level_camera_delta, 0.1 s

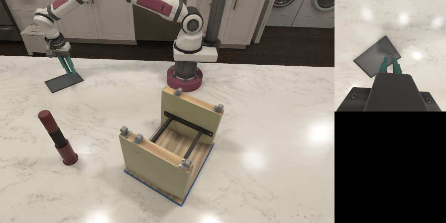R -419 557 774, 6 99 9, 100 -6 -2, 14. Camera 610, 3 72 69, 100 -4 0

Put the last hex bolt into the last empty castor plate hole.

R499501500497536506500
